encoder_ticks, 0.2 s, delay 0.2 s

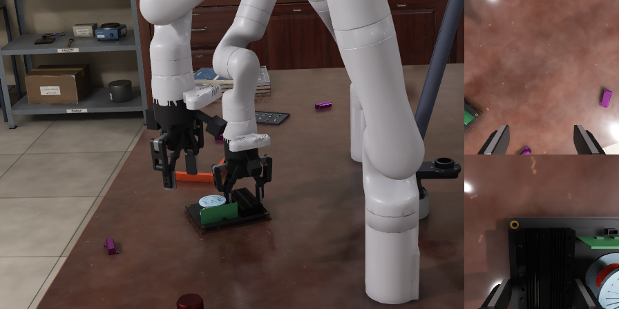R joints 46 39 -1 109 1 32 68, 358 -17 797, 0 0 -100, 91 43 0, 64. L joints -7 14 -13 106 4 60 16, 432 306 993, 1 0 -100, 38 92 0, 68. Camera 175 1571 1524, 12 -92 -36, -99 -10 -7
2573,2493,2042,3287,2061,2410,2818,64,1969,2205,1902,3253,2089,2732,2225,68

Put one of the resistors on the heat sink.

2570,2458,2044,3281,2059,2450,2819,58,2042,2232,1912,3289,2131,2629,2061,68
